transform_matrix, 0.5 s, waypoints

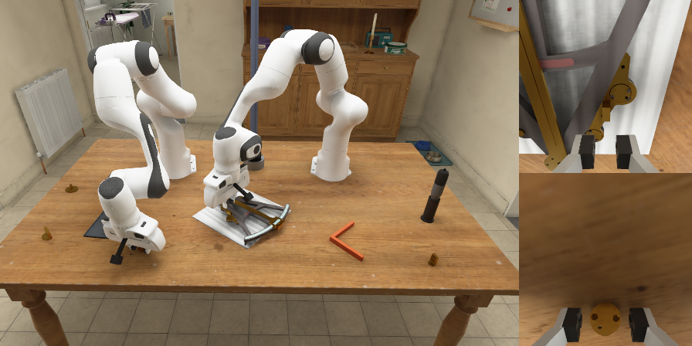R 579 -364 22, -17 5 -98, -29 -96 0, 38. L 406 -82 84, -1 0 -100, 79 -61 0, 17. Camera 1387 28 822, -85 0 -53, -1 100 1
right matrix: 0.942 -0.292 -0.167 0.579 -0.287 -0.956 0.055 -0.364 -0.176 -0.003 -0.984 0.022; gripper: 0.038
left matrix: 0.613 0.790 -0.007 0.406 0.790 -0.613 -0.002 -0.082 -0.005 -0.004 -1.000 0.084; gripper: 0.017

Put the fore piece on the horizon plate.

right matrix: 0.939 -0.300 -0.166 0.578 -0.295 -0.954 0.056 -0.364 -0.175 -0.003 -0.985 0.019; gripper: 0.000
left matrix: 0.613 0.790 -0.007 0.406 0.790 -0.613 -0.001 -0.082 -0.005 -0.004 -1.000 0.084
